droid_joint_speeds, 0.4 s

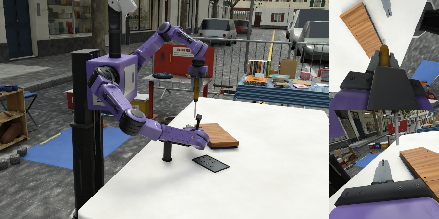R joints 57 42 99 78 136 85 -132, 460 -47 850, -34 94 -7, 94 34 0, 2. L joints 140 17 51 93 -15 -89 -22, 481 63 1034, -1 1 -100, -98 19 1, 29. Torso joints 690. Base. Camera 610 -1597 1392, -17 95 -28, 98 19 3

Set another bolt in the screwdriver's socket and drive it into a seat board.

[0.00, 0.00, 0.00, 0.00, 0.00, 0.00, 0.00, 1.00, -0.03, -0.40, 0.18, -0.32, 0.21, -0.12, 0.21, 1.00, 0.001, 0.000, 0.000, 0.000]
